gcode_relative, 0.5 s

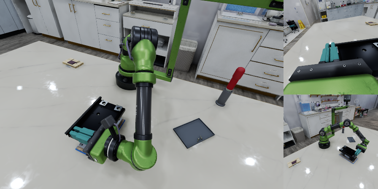R 455 40 117, 0 -99 -16, -100 -1 4, 6. Camera 607 294 500, -70 -25 -67, -38 92 6

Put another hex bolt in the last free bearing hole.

G91 G1 X-2.1 Y1.8 Z-1.0 A0.0 B0.0 C0.0 S0.0
